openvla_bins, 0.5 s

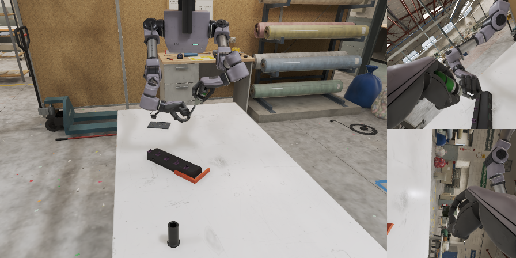R -27 -43 1364, 68 70 -23, 69 -51 51, 0, tips 15 40 108, 21 51 110, 5 44 66, -12 41 59, -27 39 54. L 32 -155 1308, -44 79 42, 90 41 16, 29, tips 15 -24 124, 22 -68 125, 5 -67 125, -12 -43 56, -28 -40 51. Base. Camera 831, 2 -89 -45

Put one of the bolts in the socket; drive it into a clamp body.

129 121 124 128 128 128 1 128 128 128 128 128 128 128 128 128 128 128 128 128 128 128 128 128 128 128 128 128 36 128 128 128 128 128 128 128 128 128 128 128 128 128 128 128 128 128 128
